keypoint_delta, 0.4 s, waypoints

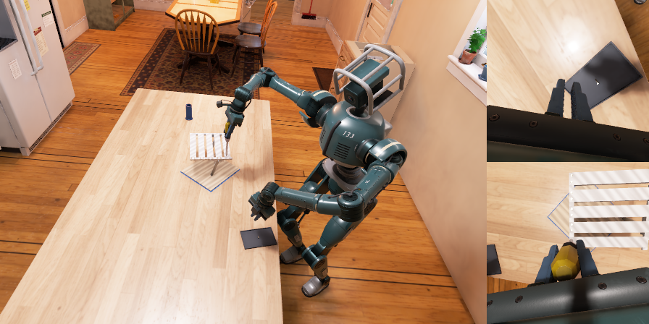R 2 889 1264, -27 96 -10, -33 0 94, 28. L 147 1079 922, -18 96 21, 66 28 -70, 12. Base. Camera 1180, 6 64 76, 100 -9 0

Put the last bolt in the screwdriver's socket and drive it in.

R500503500496500512504500488 L504532494537502481518514452 B500500500
